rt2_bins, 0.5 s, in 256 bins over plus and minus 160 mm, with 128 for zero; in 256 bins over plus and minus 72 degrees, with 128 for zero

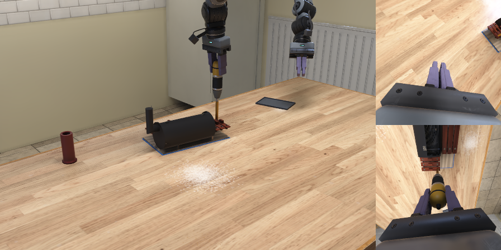R 333 -136 238, 0 12 -99, -100 0 0, 35. L 409 250 173, 42 -48 -77, -76 -65 -1, 8. Base. Camera 1435 -1183 647, -71 59 -38, 64 77 -1

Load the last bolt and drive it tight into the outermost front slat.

0 127 129 128 128 128 128 255 128 128 128 128 128 128 231 128 128 128
